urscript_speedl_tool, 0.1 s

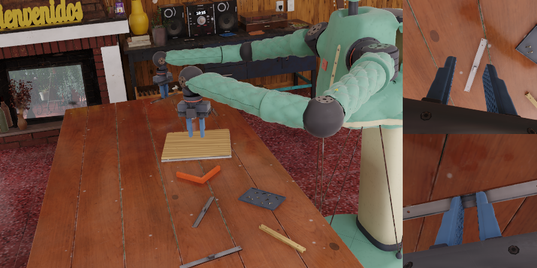R -273 799 2476, 0 100 0, -70 0 -71, 17. L -70 651 1534, 0 100 0, 96 0 -29, 34. Camera 1659, -3 39 92, 100 8 0

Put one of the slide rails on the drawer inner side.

speedl(in_tool([0.149, 0.140, -0.071, -0.02, 0.00, -0.26]), a=5) # right
rq_move(233) # right
speedl(in_tool([-0.121, 0.026, 0.153, -0.02, 0.00, -1.41]), a=5) # left
rq_move(176) # left
